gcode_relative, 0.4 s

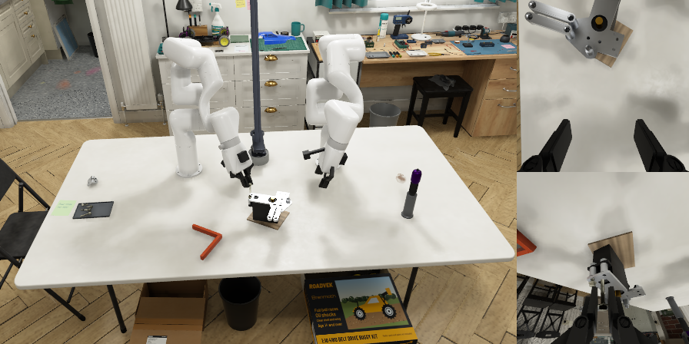R 384 -69 923, 34 33 -88, -66 75 3, 13. L 431 217 955, 0 -29 -96, -100 0 0, 80. Camera 1769 -90 1938, -82 4 -58, 6 100 -2

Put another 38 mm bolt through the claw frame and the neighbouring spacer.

T1 G91 G1 X-0.8 Y2.2 Z-0.8 A-0.2 B-0.5 C0.4 S0.2
T2 G91 G1 X0.0 Y0.1 Z0.0
